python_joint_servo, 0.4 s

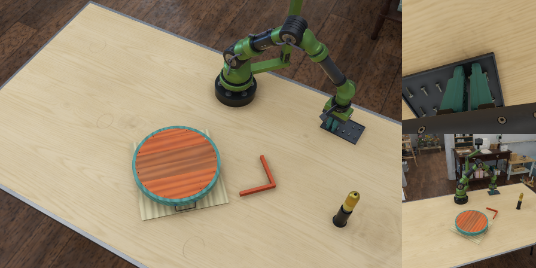R joints -30 35 20 108 -31 47 -75, 280 298 15, 0 0 -100, -83 -56 0, 11. Camera 1132 -463 1468, -54 15 -83, 28 96 -1
arm.servo_j([-0.529, 0.616, 0.357, 1.885, -0.535, 0.816, -1.301])
arm.gripper.move(0.011)

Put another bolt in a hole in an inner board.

arm.servo_j([-0.528, 0.611, 0.360, 1.885, -0.535, 0.822, -1.304])
arm.gripper.move(0.000)
